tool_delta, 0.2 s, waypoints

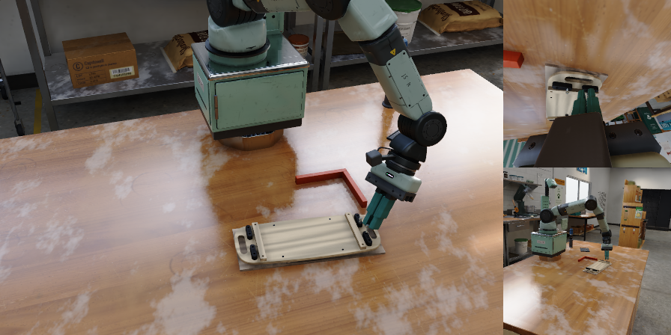R 256 729 799, -38 86 -34, 63 -3 -78, 6. Camera 1541, 0 59 81, 100 0 0

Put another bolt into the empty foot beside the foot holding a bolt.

R502500504500500501498
